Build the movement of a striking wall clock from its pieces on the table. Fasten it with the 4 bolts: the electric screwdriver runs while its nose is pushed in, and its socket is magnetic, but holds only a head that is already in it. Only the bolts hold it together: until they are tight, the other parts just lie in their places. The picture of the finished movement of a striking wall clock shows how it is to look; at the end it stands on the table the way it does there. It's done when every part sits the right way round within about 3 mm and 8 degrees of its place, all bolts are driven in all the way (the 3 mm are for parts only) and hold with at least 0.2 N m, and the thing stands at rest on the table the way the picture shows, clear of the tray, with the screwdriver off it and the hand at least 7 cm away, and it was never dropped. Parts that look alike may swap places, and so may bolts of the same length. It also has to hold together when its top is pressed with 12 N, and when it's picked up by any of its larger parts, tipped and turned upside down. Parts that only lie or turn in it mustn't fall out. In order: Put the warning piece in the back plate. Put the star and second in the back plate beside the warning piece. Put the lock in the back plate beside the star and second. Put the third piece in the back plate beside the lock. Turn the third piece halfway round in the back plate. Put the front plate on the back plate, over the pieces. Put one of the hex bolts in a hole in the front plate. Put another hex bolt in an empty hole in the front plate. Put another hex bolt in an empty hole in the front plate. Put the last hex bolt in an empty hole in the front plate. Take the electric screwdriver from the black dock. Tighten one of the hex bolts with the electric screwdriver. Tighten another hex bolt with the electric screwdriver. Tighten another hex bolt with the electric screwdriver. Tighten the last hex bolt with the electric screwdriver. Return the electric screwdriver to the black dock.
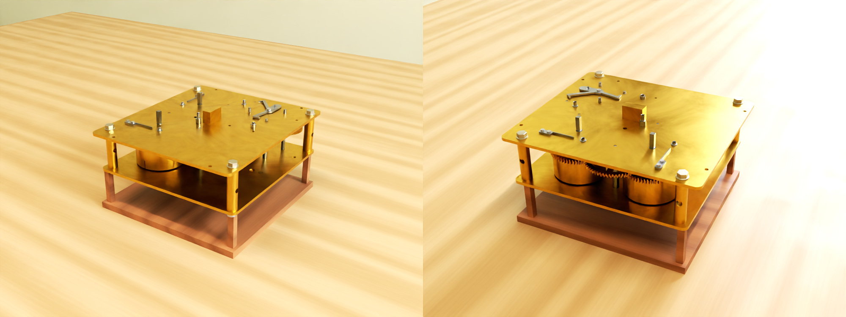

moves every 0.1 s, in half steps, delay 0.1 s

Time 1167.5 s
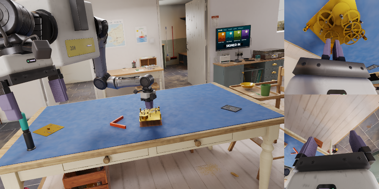C517 R444532345514599491451499413094e356479348 L501613551500600500571500570010e425568581

L500448500
L498462499
L499478502
hold
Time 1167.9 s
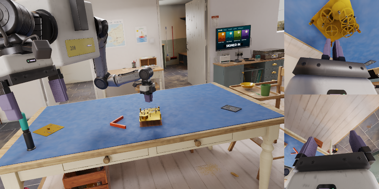C517 R444532345514599491451499413094e356479348 L500604551500600500571500570010e425568581

L500498500
hold
hold
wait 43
Le510490524
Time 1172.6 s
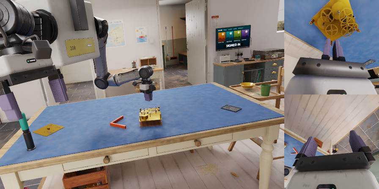C517 R444532345514599491451499413094e356479348 L500602551499600500571500570010e426568582

Le521478548
Le526472558
Le530470556
Le525472546
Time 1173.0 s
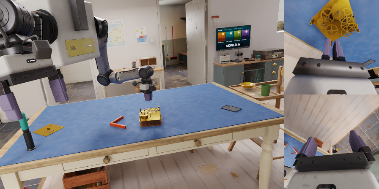C517 R444532345514599491451499413094e356479348 L500602551499600501571500570010e431563593

hold
hold
hold
hold
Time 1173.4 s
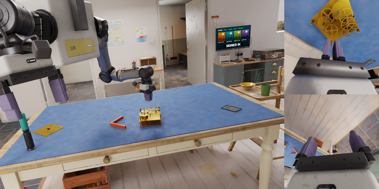C517 R444532345514599491451499413094e356479348 L500602551499600500571500570010e432561595

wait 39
L500500500500500500510
L499500504500508500500e497500501
L501500510500518500500e492502497
L497500515500526500500
L495502518500532500500
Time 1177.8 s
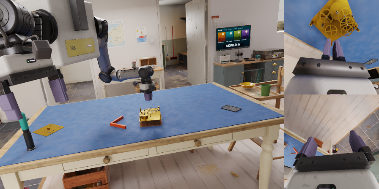C517 R444532345514599491451499413094e356479348 L501602552499600500575500566012e431561595

L497500522500536500500
L498500521500538500500
L497500519500538500500
L497500519500536500500
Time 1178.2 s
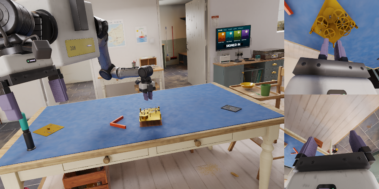C517 R445532345514599491451499413094e356479348 L500602556500600501591500541020e433555604

L498500518500536500500
L497500519499536502500
L498500521499536502500
L498500521500536500500
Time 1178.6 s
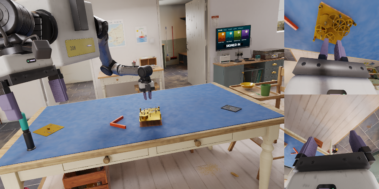C517 R444532345514599491451499413094e356479348 L499602560499600500599501515020e435548611

L497500519500536500500
L497500519500536500500e513462531
L498500521500536500500
L498500521498536499500
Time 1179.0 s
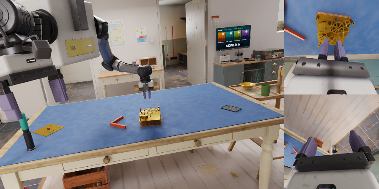C517 R444532345514599491451499413094e356479348 L498603564500600501600500491020e436542616

L497500519498536499500
L497498519500536500500
L498498518500536500500
L499500519500536500500
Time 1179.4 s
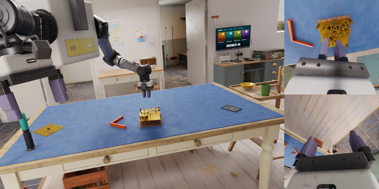C517 R444532345514599491451499413094e356479348 L498602568500600500593500464020e439535621

L497500519500536500500
L497500519500536500500
L498500518500530500500
L499500516500524500500
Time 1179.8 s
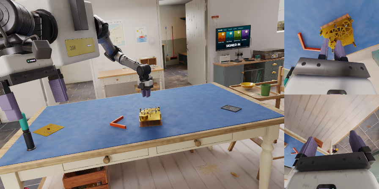C517 R444532345514599491451499413094e356479348 L497602572500600500580500440020e442527625

L499500509500516500500
hold
L500500500
hold
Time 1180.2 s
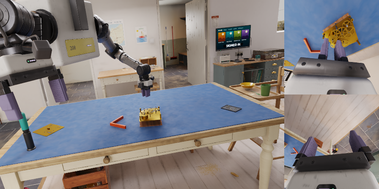C517 R444532345514599491451499413094e356479348 L497602574501600500572500430020e443523627

hold
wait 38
B500500502
B500500506
B500500512
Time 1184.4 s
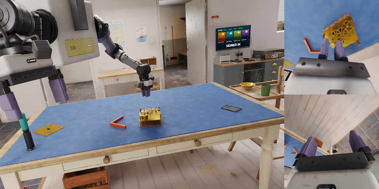C517 R445532345514599491451499413094e356479348 L497602575501600500572500431020e443523627

B501501518
B501501524
B502501530
B502501535
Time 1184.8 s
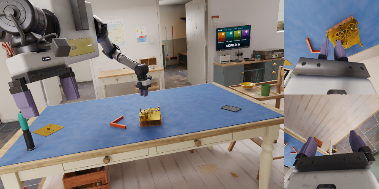C517 R454532348515599492456499410094e368479345 L492602580501600500576500435020e433523630

B502501540
B502501546
B503501552
B504501557
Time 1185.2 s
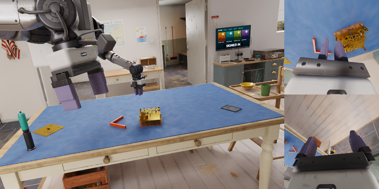C517 R473532355515599494468499405094e389479341 L481602590500600500584500446020e415523632

B504501560
B504501564
B505501568
B506501573
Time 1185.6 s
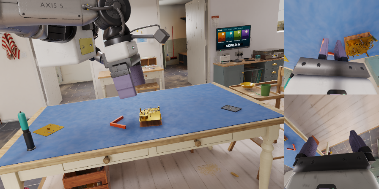C517 R495532367516599496484499401094e411479339 L465602600500600500592500460020e397523631

B506501575
B506500578
B506500580
B507500582
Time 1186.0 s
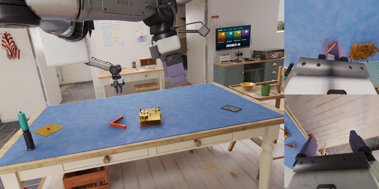C517 R527532393516599501509499400094e458479346 L439602611500600500599500484020e361523622

B507499584
B507498585
B507498586
B507498586
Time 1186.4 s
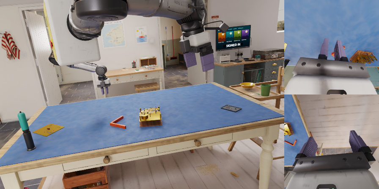C517 R549532421516599504531499405094e487479357 L415602614500600500600500507020e339523610

B507497586
B507497586
B506497584
B505496582
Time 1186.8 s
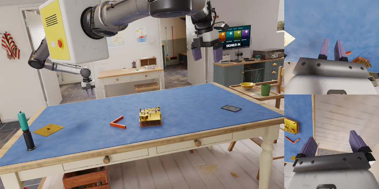C517 R566532458514599508555499416094e523479381 L386603609500600500595500532020e315523586

B505496581
B505496579
B505496576
B504496573
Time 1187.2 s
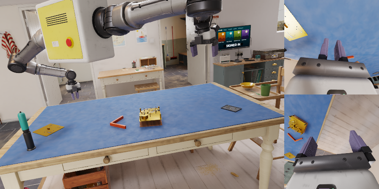C517 R573532499511599512575499434094e555479417 L359602597500600501582500557020e295523551

B503496570
B503496566
B502496562
B502497557
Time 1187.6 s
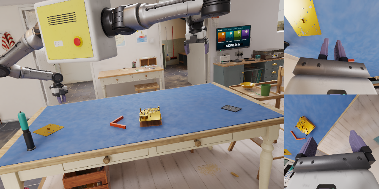C517 R570532530509599514587499451094e569479445 L341602582500600501569500572020e288523525

B502497553
B501497548
B501498543
B501498537
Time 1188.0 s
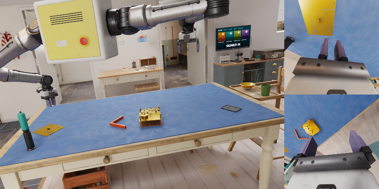C517 R565532550507599515593499464094e575479462 L331602569500600501558500581020e286523508

B500498531
B500499525
B501499520
B500499515
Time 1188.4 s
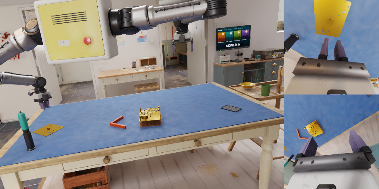C517 R560532563506599515596499473094e578479477 L325603559500600500550500587020e286523495

B500499508
hold
hold
hold
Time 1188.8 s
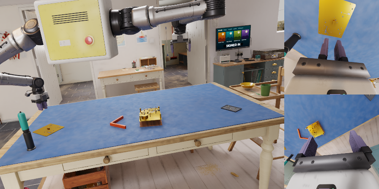C517 R558532567505599516597499476094e579479481 L323602557500600501548500588020e287523491

hold
hold
hold
hold
hold
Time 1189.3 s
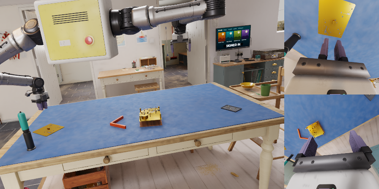C517 R558532567505599516597499476094e579479481 L323602557500600500548500588020e287523491

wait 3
L502508501
L504522505500502500500
L506536509
L506544509
L504544505
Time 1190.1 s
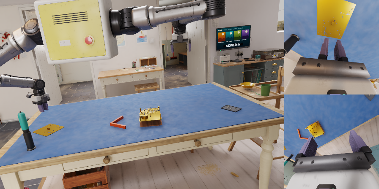C517 R558532567505599516597499476094e579479481 L324607558500600500549500587020e289527492

L502536501
L500522500
hold
hold
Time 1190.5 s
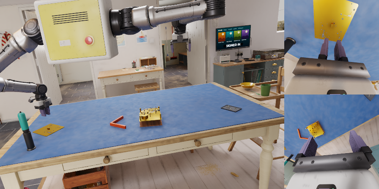C517 R558532567505599516597499476094e579479481 L325614559500600500548500587020e292533492

hold
hold
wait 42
L500508500498502499500
L500522500
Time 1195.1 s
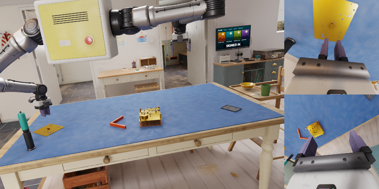C517 R558532567505599516597499476094e579479481 L324615559500600500549500587020e292533492

L501536498500502500500
L499546497
L499550497500502500500
L499552497
